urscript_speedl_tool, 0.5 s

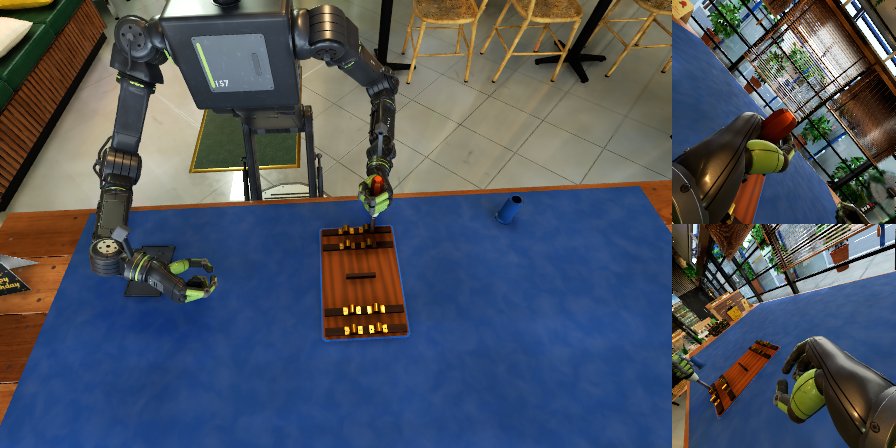R -289 697 311, 81 42 41, 45 0 -89, 1, tips 18 35 107, 19 59 108, 6 44 74, -10 40 66, -21 39 59. L 33 642 454, -74 -5 -67, -67 11 74, 0, tips 35 -64 102, 20 -37 68, 6 -36 68, -9 -32 64, -22 -30 61. Base. Camera 824, -2 85 53, 100 2 0

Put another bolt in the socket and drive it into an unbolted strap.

speedl(in_tool([0.000, 0.000, 0.000, 0.00, 0.00, 0.00]), a=5) # right
rq_move(251) # right
set_thumb([0.000, 0.000, 0.000]) # right
set_index([0.000, 0.000, 0.000]) # right
set_middle([0.000, 0.000, 0.000]) # right
set_ring([0.000, 0.000, 0.000]) # right
set_little([0.000, 0.000, 0.000]) # right
speedl(in_tool([-0.002, -0.001, -0.003, 0.00, 0.00, 0.00]), a=5) # left
rq_move(255) # left
set_thumb([0.000, 0.000, 0.000]) # left
set_index([0.000, 0.000, 0.000]) # left
set_middle([0.000, 0.000, 0.000]) # left
set_ring([0.000, 0.000, 0.000]) # left
set_little([0.000, 0.000, 0.000]) # left
set_base([0.000, 0.000, 0.000])
